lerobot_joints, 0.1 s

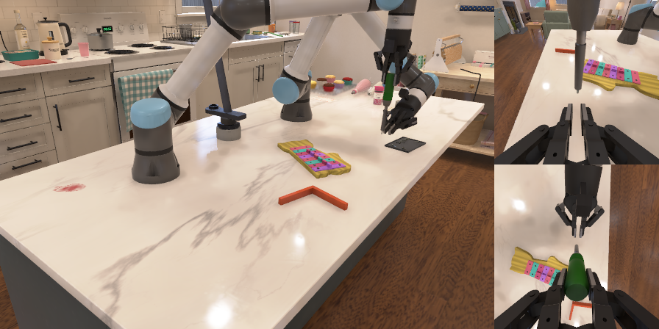R joints 39 39 45 84 90 -46, 562 161 289, -1 -1 -100, 100 -8 0, 29. L joints -15 24 111 97 35 49, 570 212 105, -14 -88 -46, -99 14 4, 12. Camera 979 -1115 516, -57 72 -39, 78 62 1
{"right_j1.pos": 39.1, "right_j2.pos": 39.2, "right_j3.pos": 45.3, "right_j4.pos": 83.7, "right_j5.pos": 89.9, "right_j6.pos": -46.0, "right_grip.pos": 34, "left_j1.pos": -14.7, "left_j2.pos": 23.5, "left_j3.pos": 111.4, "left_j4.pos": 97.1, "left_j5.pos": 35.4, "left_j6.pos": 48.8, "left_grip.pos": 14}

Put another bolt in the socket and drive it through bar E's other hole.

{"right_j1.pos": 38.6, "right_j2.pos": 35.2, "right_j3.pos": 50.7, "right_j4.pos": 85.1, "right_j5.pos": 89.9, "right_j6.pos": -46.6, "right_grip.pos": 0, "left_j1.pos": -16.0, "left_j2.pos": 21.0, "left_j3.pos": 113.4, "left_j4.pos": 103.2, "left_j5.pos": 38.4, "left_j6.pos": 59.7, "left_grip.pos": 14}
